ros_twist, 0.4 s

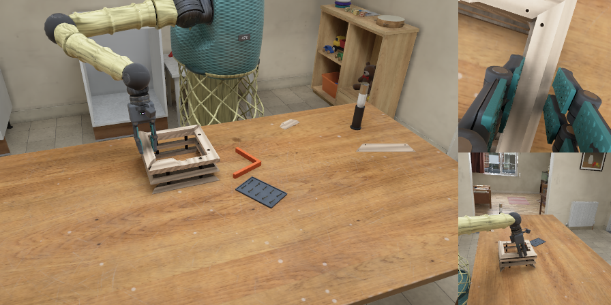R 600 -593 131, 26 -3 -97, -13 -99 0, 32. Base. Camera 1705 -862 816, -74 39 -54, 46 89 1

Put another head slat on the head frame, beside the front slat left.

twist: {linear: {x: 0.001, y: -0.001, z: -0.021}, angular: {x: 0.00, y: 0.00, z: 0.00}}
gripper: {position: 0.030}
cmd_vel: {linear: {x: 0.000, y: 0.000}, angular: {z: 0.000}}
